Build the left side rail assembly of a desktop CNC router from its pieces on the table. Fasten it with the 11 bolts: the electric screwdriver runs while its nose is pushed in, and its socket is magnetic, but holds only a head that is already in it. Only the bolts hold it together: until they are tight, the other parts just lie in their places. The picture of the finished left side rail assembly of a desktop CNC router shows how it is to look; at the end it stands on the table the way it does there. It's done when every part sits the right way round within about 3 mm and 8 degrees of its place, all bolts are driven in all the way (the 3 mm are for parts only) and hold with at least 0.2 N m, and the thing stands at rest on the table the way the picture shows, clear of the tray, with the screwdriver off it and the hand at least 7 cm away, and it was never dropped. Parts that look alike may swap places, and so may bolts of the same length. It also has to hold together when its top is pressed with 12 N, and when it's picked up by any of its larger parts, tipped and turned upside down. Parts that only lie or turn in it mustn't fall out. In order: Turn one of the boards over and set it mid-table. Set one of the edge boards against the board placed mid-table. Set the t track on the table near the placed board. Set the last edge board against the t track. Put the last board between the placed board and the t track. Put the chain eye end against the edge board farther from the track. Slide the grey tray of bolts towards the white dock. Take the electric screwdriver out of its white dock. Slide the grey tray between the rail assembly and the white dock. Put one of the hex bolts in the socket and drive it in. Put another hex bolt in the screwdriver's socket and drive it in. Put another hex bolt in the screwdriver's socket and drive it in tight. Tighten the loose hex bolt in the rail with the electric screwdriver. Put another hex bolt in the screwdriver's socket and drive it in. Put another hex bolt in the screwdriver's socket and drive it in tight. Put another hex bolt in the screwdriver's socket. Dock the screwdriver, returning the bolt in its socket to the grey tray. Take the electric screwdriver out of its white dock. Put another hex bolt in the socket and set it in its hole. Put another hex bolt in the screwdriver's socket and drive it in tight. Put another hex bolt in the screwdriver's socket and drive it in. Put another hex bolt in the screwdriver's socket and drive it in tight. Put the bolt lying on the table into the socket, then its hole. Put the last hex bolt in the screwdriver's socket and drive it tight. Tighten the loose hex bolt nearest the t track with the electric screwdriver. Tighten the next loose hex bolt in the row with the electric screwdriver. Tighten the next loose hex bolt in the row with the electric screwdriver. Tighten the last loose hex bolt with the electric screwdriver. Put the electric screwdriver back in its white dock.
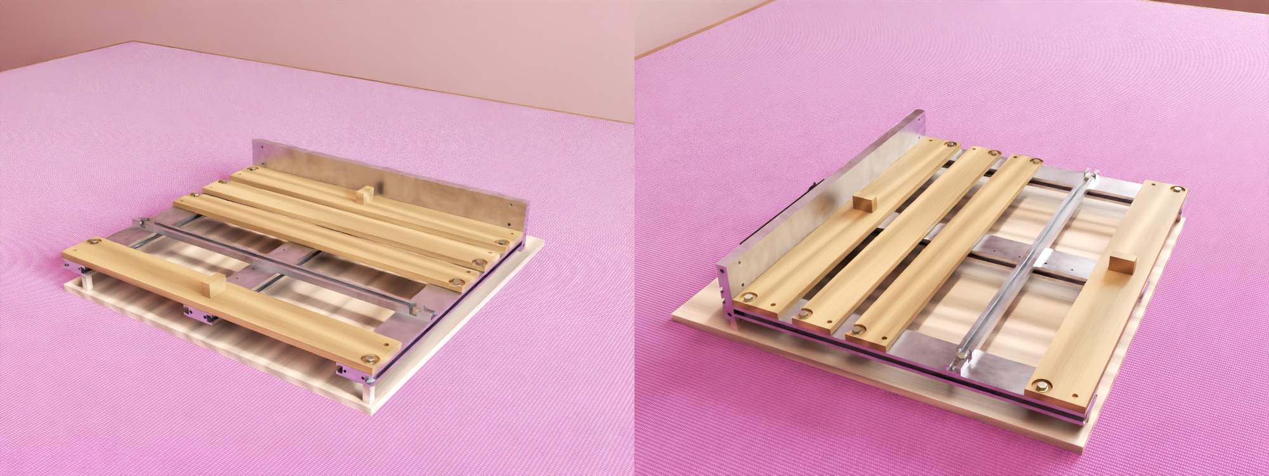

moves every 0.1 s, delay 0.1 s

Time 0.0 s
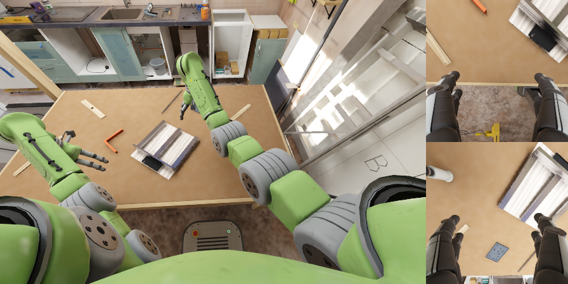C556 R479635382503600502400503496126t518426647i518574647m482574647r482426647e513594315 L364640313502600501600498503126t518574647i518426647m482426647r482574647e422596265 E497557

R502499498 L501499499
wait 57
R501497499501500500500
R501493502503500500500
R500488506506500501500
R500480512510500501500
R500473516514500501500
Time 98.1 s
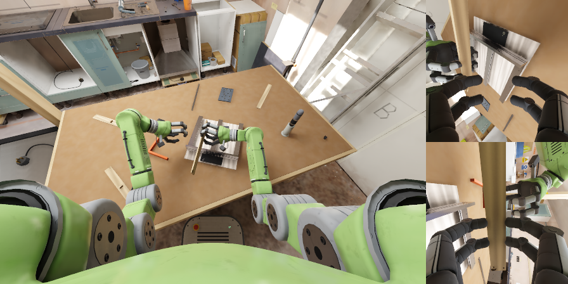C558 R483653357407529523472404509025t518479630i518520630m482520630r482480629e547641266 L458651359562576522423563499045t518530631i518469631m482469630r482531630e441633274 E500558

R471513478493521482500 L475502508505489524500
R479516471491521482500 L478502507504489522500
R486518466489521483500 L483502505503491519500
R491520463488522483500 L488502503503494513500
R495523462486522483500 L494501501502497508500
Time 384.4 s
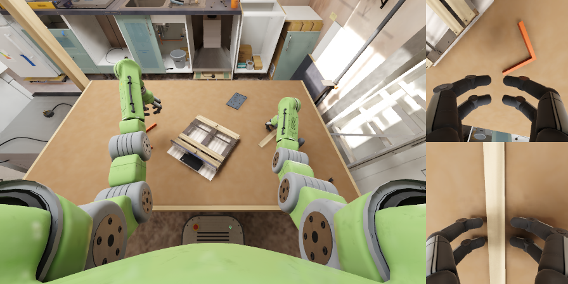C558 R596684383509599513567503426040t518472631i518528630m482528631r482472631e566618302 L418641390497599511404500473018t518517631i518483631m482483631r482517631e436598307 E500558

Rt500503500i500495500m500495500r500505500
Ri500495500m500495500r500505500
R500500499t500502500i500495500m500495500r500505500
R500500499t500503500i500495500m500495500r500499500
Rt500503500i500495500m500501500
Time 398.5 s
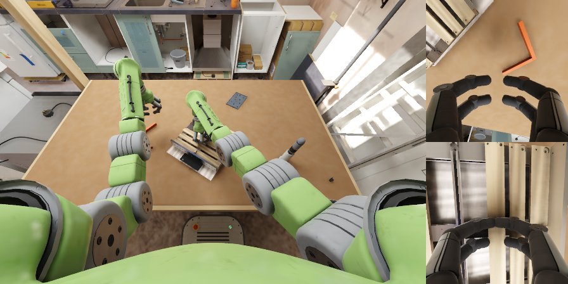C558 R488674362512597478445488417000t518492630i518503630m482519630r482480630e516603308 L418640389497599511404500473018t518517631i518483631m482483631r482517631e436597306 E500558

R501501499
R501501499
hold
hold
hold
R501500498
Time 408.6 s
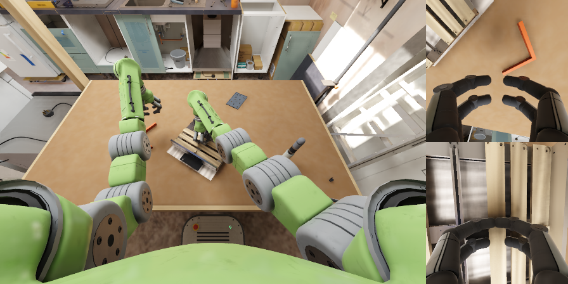C558 R488675362510597476445485418000t518491629i518504629m482520630r482480629e516601310 L418640390497599511404500473018t518517631i518483631m482483631r482517631e436597307 E500558

Rt500483503i500522502m500508501r500492502
hold
R502498497t500497500
Rm500501500
Rt500500499
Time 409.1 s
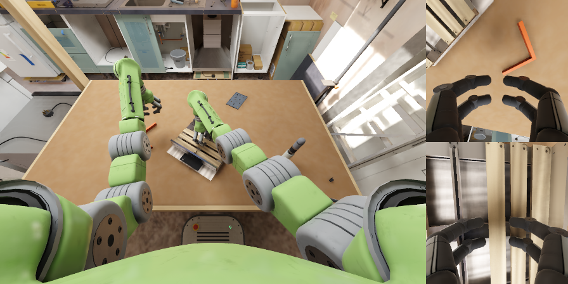C558 R489675362510597476445485417039t518472632i518527631m482528631r482473630e516601310 L418640389497599511404500473018t518517631i518483631m482483631r482517631e436597306 E500558

Rt500500499
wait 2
R501497498
R501490498
R501482498
R502472497
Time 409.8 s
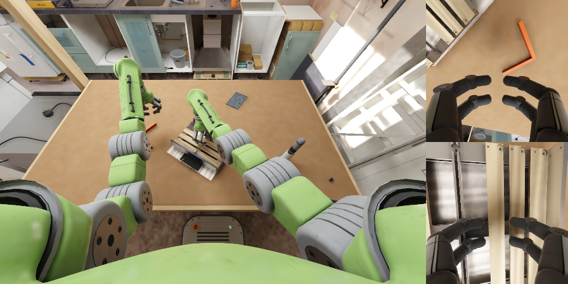C558 R488672362510597476445485418039t518472631i518528631m482528631r482472631e516602309 L418640389497599511404500473018t518517631i518483631m482483631r482517631e436597306 E500558

R502465497e501498500
R501468498
R501477498
R501488498
hold
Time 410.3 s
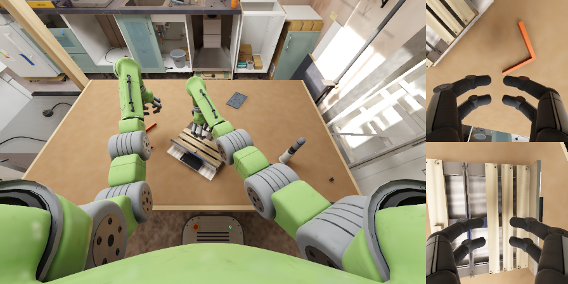C558 R488658362510597477445486417039t518472631i518528631m482528631r482472631e517600308 L418639390497599511404500473018t518517631i518483631m482483631r482517631e436597307 E500558

hold
R502498498
hold
hold
R501499498
hold
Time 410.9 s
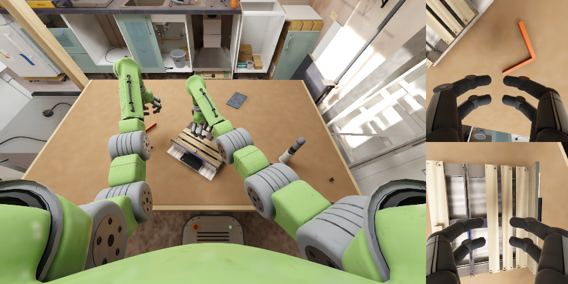C558 R488657362510597476445485418039t518472631i518528631m482528631r482472631e517599309 L418640389497599511404500473018t518517631i518483631m482483631r482517631e436597306 E500558

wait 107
R505499500500503500500t500495501i500505501m500505501r500495501
R510499505501508499500t500492506i500511509m500511509r500489509
R519500511502515497500t500487513i500512514m500512514r500488514
R530502517503524496500t500485514i500516513m500516513r500484513
R539504521504532495500t500484509i500515507m500515508r500485508
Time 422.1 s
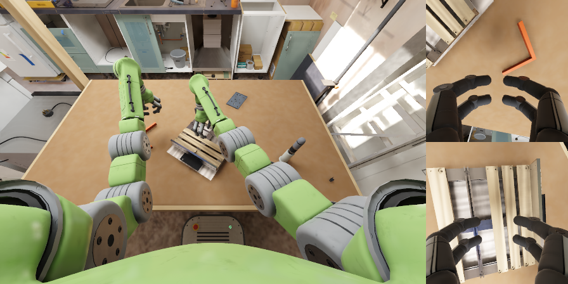C558 R493658365510597476435488425058t518464638i518538639m482538639r482462639e519598310 L418640390497599511404500473018t518517631i518483631m482483631r482517631e436597307 E500558

R545503524505536494500m500511503r500489503
R549503524504537494500
R551502522504538494500t500497499
R552501520504538494500t500499500
R552503517504538494500
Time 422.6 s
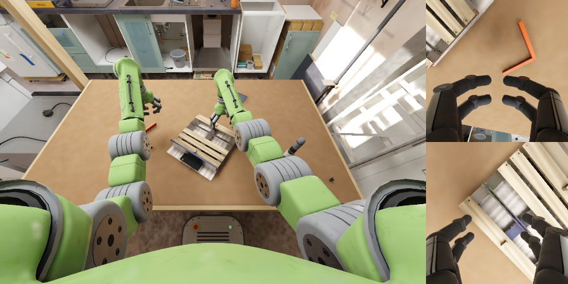C558 R517660378504597478402500480088t518448647i518552646m482553647r482448647e532595317 L418640389497599511404500473018t518517631i518483631m482483631r482517631e436597306 E500558

R553503513503537494500
R553503509503537494500
R554503506503538494500
R555504502502538494500
R556503500502538494500
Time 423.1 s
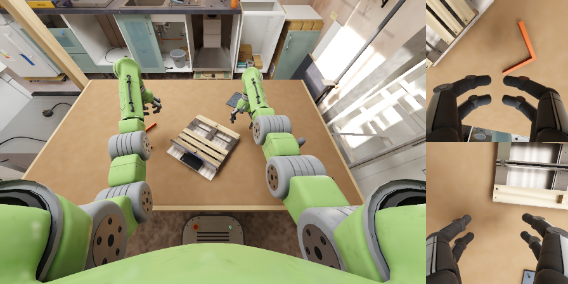C558 R546662385500598481414510550089t518447647i518552646m482553647r482447647e548593320 L418640389497599511404500473018t518517631i518483631m482483631r482517631e436597306 E500558

R555504497502538494500
R555503493502538495500
R554502489502538495500
R554502485501538495500
R554503481501537495500e525511486
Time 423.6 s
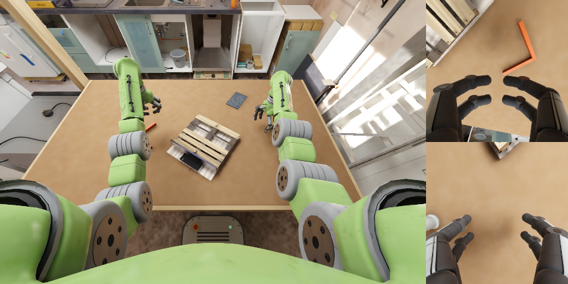C558 R576664383497599484470514595089t518447647i518552646m482553647r482447647e563595316 L418640389497599511404500473018t518517631i518483631m482483631r482517631e435597306 E500558

R552503478501538496500
R549502474501538496500
R547499472501538496500
R545498469501538496500
R543497467500538496500
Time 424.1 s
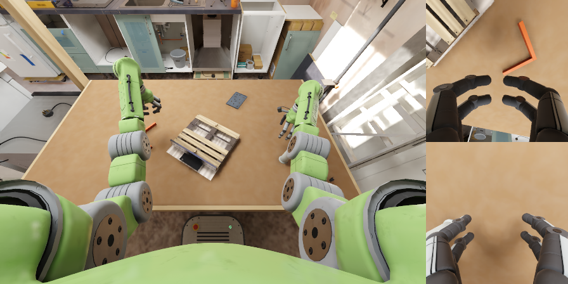C558 R603665371494599489541512590089t518447647i518552646m482553647r482447647e575601305 L418639389497599511404500473018t518517631i518483631m482483631r482517631e435597306 E500558

R541498465500538497500
R539500463500539497500e513510477
R537502461500539497500
R534502460501538497500
R531500459501538497500
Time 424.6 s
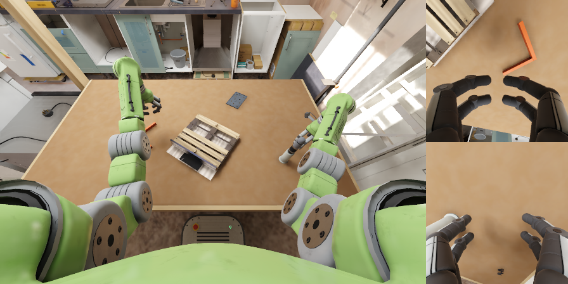C558 R625665352494600495592508539089t518447647i518552646m482553647r482447647e582606292 L418639390497599511404500473018t518517631i518483631m482483631r482517631e435597307 E500558

R528499457501538497500
R526498455500538498500
R524496453500538498500
R523495451501539498500e499506475
R520496452501538498500
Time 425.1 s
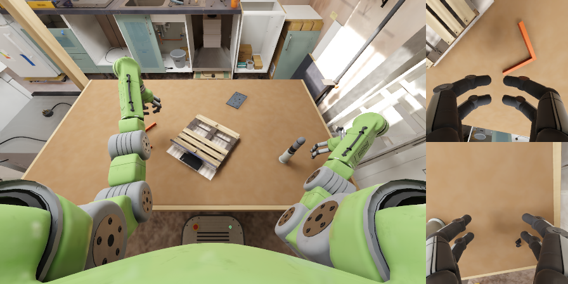C558 R640665329497600501595503469089t518447647i518552646m482553647r482447647e584609277 L418639390497599511404500473018t518517631i518483631m482483631r482517631e435597307 E500558

R517497455501536498500
R512498463501530498500
R507498475501521499500
R503498486500512499500
R501499494
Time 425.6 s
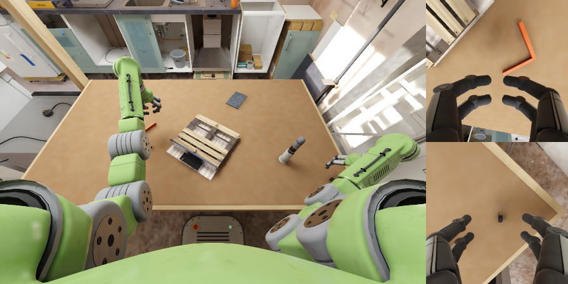C558 R648663309501600505561503421089t518447647i518552646m482553647r482447647e582610266 L418639390497599511404500473018t518517631i518483631m482483631r482517631e435597307 E500558

hold
hold
hold
hold
hold
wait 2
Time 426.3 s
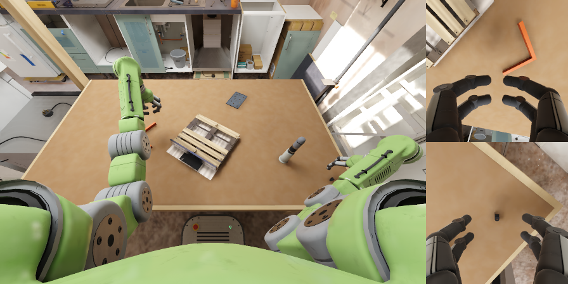C558 R648663307502600504558502418089t518447647i518552646m482553647r482447647e581610265 L418639390497599511404500473018t518517631i518483631m482483631r482517631e435597307 E500558

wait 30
R500500499500498501500t500504500i500495500m500496500r500504500
R500500498501493501500t500510498i500490498m500490499r500510499
R500500498503485502500t500512495i500487494m500488495r500512495
R500501498506473503500t500509494i500487488m500488490r500512490
R501503498509462503500t500505494i500487486m500487485r500513485
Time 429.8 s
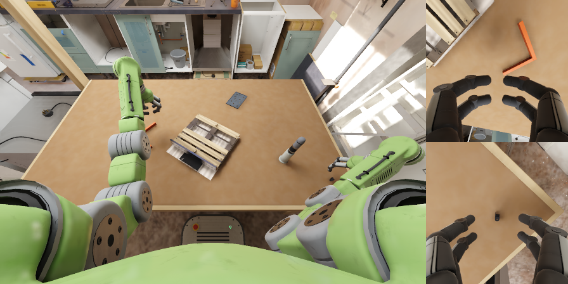C558 R648663307499600506567505426071t518456645i518543644m482544645r482456645e582611264 L418639390497599511404500473018t518517631i518483631m482483631r482517631e435597307 E500558

R501504498511456502500t500506492i500489490m500489489r500511489e509509495
R501504498513454501500t500511490i500489495m500489494r500511494 Le500498501
R501503498515454500500i500496499m500491498r500509498
R500502498516455498500t500506496i500495500m500496500r500505500
R500504498516458496500t500504499m500497500r500503500
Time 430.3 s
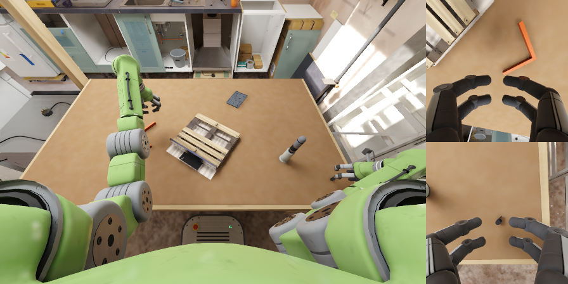C558 R649664307486597521599515498039t518470632i518526631m482526631r482474631e587612261 L418637390497599511404500473018t518517631i518483631m482483631r482517631e435595307 E500558

R500503499515463496500t500499502i500499500m500499500r500501500
R500502498511473497500t500501499i500495498m500494498r500505498
R500500499507484498500t500503497i500491496m500491496r500509496
R499499499504493499500t500507496i500488495m500489495r500511495
Rt500500501i500503501m500503501r500497501
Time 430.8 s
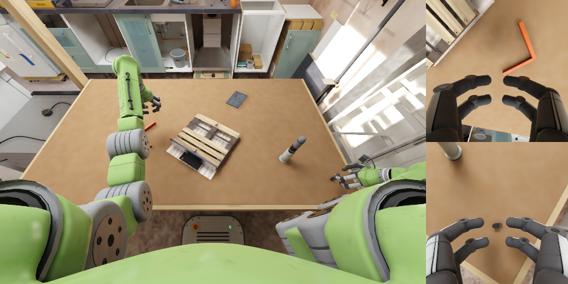C558 R650666307475592531583503556031t518474630i518520629m482520629r482480629e591614260 L418637390497599511404500473018t518517631i518483631m482483631r482517631e435595307 E500558

Rt500501502i500507503
hold
hold
hold
hold
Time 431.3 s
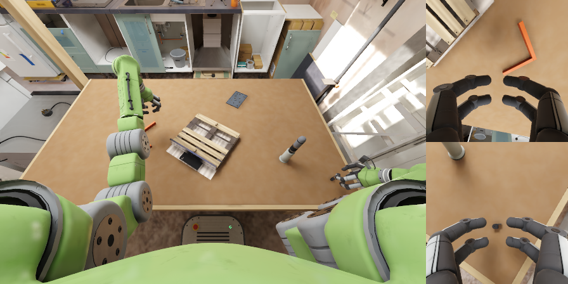C558 R649666307475591532582502557030t518477631i518523630m482523630r482477630e592614259 L418637390497599511404500473018t518517631i518483631m482483631r482517631e435595307 E500558

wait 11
R499500499t500506499i500497500m500497500r500503500
R499504499t500507499i500495500m500496500r500504500
R499508499t500506500m500496501r500505501
R499512500i500495500m500496500r500504500
R500514501i500495500m500495500r500505500
R500515500t500502500i500495500m500495500r500505500
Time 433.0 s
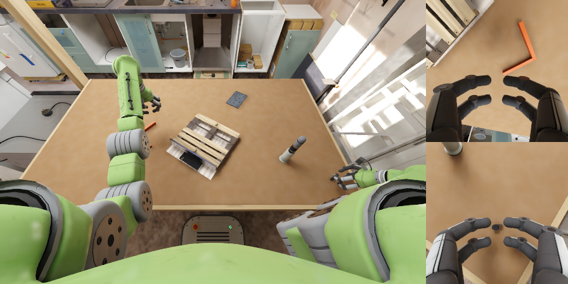C558 R649671307475591532582503557018t518484631i518517630m482518631r482483631e591615260 L418637390497599511404500473018t518517631i518483631m482483631r482517631e435595307 E500558

R500514499t500503500i500495500m500495500r500505500
R499512499t500503500i500495500m500495500r500505500
R499508500t500503500i500495500m500495500r500505500
R497503501t500504500i500495500m500495500r500505500
R497499502t500504500i500495500m500495500r500505500
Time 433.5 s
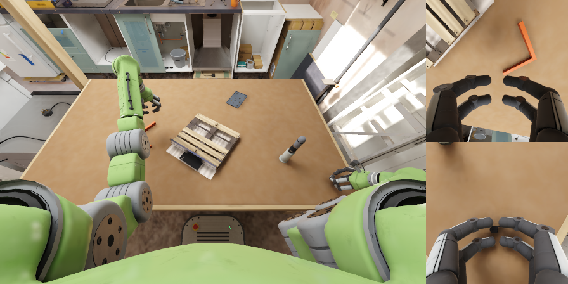C558 R649677307475591532582503557006t518488631i518510630m482510631r482490631e592618260 L418637390497599511404500473018t518517631i518483631m482483631r482517631e435595307 E500558

R496499503t500504500i500495500m500495500r500505500
R496499503t500504500m500496500r500504500
R496499503t500505500
R497498503t500497499i500506500m500505499r500495499
R497496503t500490499i500511499m500510499r500489499
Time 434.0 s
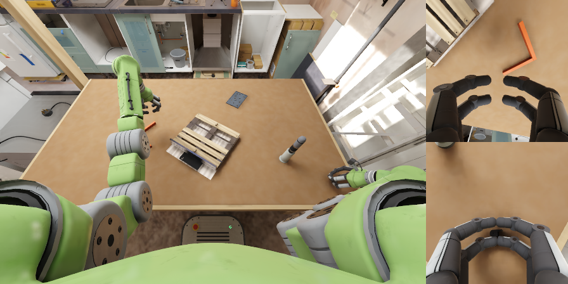C558 R648677309475591532582502557000t518493632i518506631m482507632r482494632e590618260 L418637390497599511404500473018t518517631i518483631m482483631r482517631e435595307 E500558

R497492502t500485500i500516499m500516499r500484499
R498487501t500483500i500518500m500518500r500482500
R500481500t500483502i500519503m500519503r500481503
R500477500t500484507i500517508m500517508r500483508
R499476501t500489507
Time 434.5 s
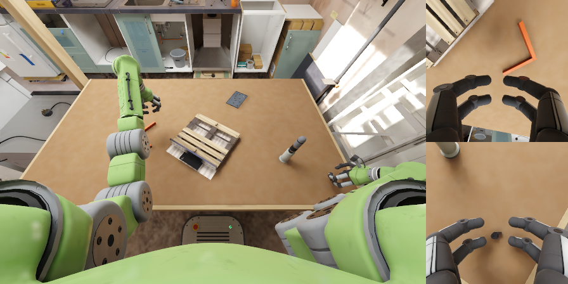C558 R647671310475591532582502557043t518470632i518529632m482529632r482471632e590616261 L418637390497599511404500473018t518517631i518483631m482483631r482517631e435595307 E500558

R498478501i500506505
R499483500
hold
R499497499
hold
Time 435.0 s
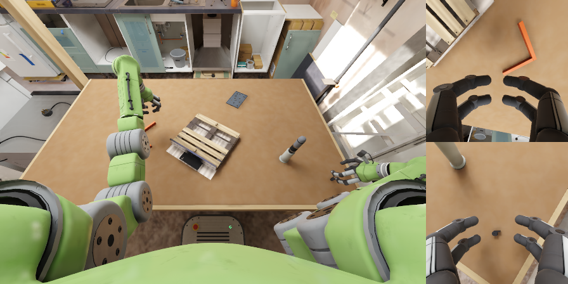C558 R647663311475591532582502557060t518462638i518538639m482538638r482462638e590612261 L418637390497599511404500473018t518517631i518483631m482483631r482517631e435595307 E500558

hold
hold
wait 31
R500499499499503500500t500497506i500505507m500505507r500495507
R500499498496508501500t500491508i500511508m500511508r500489508
R499499497492517502500t500487507i500514507m500514507r500486507
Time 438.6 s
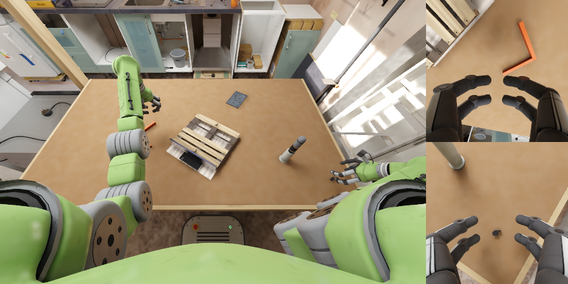C558 R647663311476592532584503554066t518460642i518541642m482541642r482459642e590612261 L418637390497599511404500473018t518517631i518483631m482483631r482517631e435595307 E500558

R499498495488529504500t500489503i500509502
R499498495485538504500e491499503
R500498495484543503500m500501500r500499500
R500498495484546502500
R500498496486547501500
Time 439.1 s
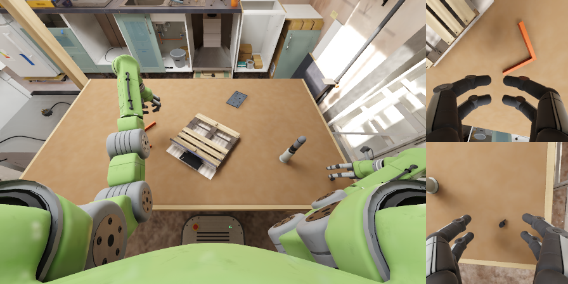C558 R647662308486597520598516491089t518447647i518553646m482553647r482447647e586611262 L418637390497599511404500473018t518517631i518483631m482483631r482517631e435595307 E500558

R500499496488546499500
R500499496489544497500
R501498497492538496500e494499505
R500499497495527497500
R500499498497515498500
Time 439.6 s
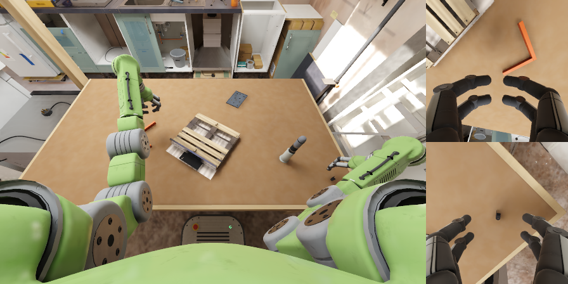C558 R648661307500600506562505422090t518447647i518553646m482553647r482447647e581608264 L418637390497599511404500473018t518517631i518483631m482483631r482517631e435595307 E500558

R500499499499506499500
R499499499
hold
hold
hold
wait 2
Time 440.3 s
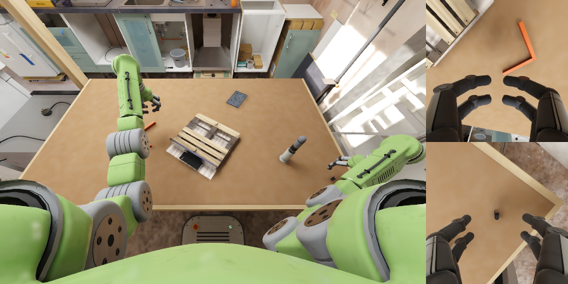C558 R648661307501600505555503417090t518447647i518553646m482553647r482447647e581607264 L418637390497599511404500473018t518517631i518483631m482483631r482517631e435595307 E500558

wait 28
R501500500
R504503502
R506505503
R507506504
R507507504499500500500
R506506504
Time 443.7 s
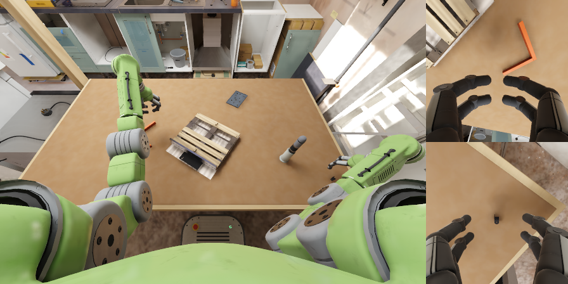C558 R650663308501600504555503417090t518447647i518553646m482553647r482447647e583608266 L418637390497599511404500473018t518517631i518483631m482483631r482517631e435595307 E500558

R503503503
hold
hold
hold
hold
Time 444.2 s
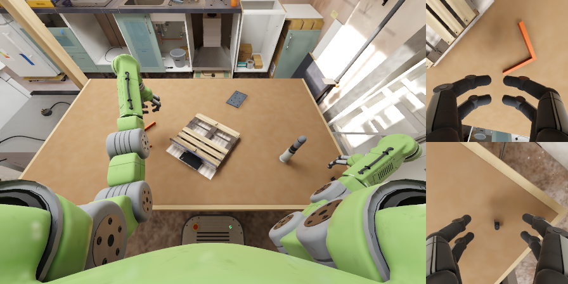C558 R652665310501600503555502417090t518447647i518553646m482553647r482447647e585607267 L418637390497599511404500473018t518517631i518483631m482483631r482517631e435595307 E500558

hold
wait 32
R496497496
R491495492
R485492488
R482489486
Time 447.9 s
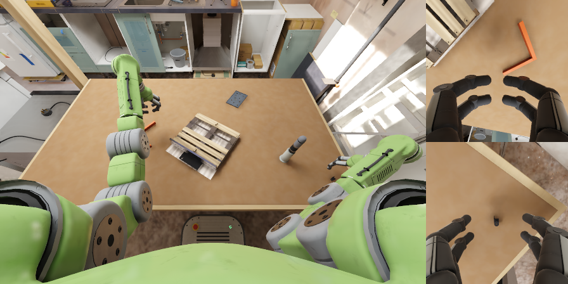C558 R649664307501600504555502417090t518447647i518553646m482553647r482447647e583608266 L418637390497599511404500473018t518517631i518483631m482483631r482517631e435595307 E500558

R484489487
R487491490
R493495494
hold
hold
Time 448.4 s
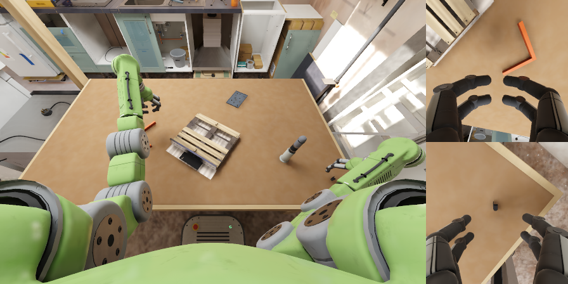C558 R643660303502600504555502417090t518447647i518553646m482553647r482447647e576608261 L418637390497599511404500473018t518517631i518483631m482483631r482517631e435595307 E500558

hold
R499500499
R499499499501500500500
R499499499
hold
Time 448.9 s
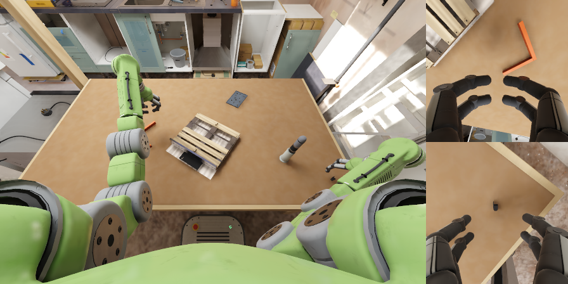C558 R643660303501600504555503417090t518447647i518553646m482553647r482447647e576608261 L418637390497599511404500473018t518517631i518483631m482483631r482517631e435595307 E500558

hold
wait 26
R500499499500499500500
R500500499499494499500
R500501498498487499500t500504500i500496500m500498500r500502500
R501502498497475499500t500510499i500491500m500492500r500508500
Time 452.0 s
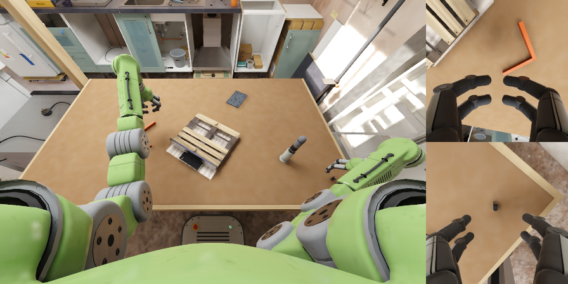C558 R643660303502600503560502420090t518447647i518553646m482553647r482447647e576608261 L418637390497599511404500473018t518517631i518483631m482483631r482517631e435595307 E500558

R502502499496464498500t500512494i500487494m500489496r500511496e503509504
R503503499494457498500i500487490m500489493r500511493 Le500498501
R503503499493454499500t500505495i500487485m500488487r500512487
R504502499493453500500t500506493i500489489m500488487r500512487
R504503498492453500500t500512490i500489494m500489491r500511491
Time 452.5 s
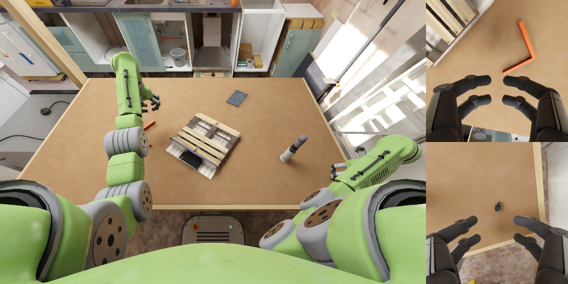C558 R645661302504600495598495482056t518461640i518533634m482536637r482464637e577610263 L418635390497599511404500473018t518517631i518483631m482483631r482517631e435593307 E500558

R504503498492453500500i500492499m500489496r500511496
R504502498492452501500i500495500m500496499r500504499
R503502498491452502500t500503499i500497500m500495500r500505500
R503501499491453503500t500504500
R503501498491453504500t500496502i500497499m500496499r500504499
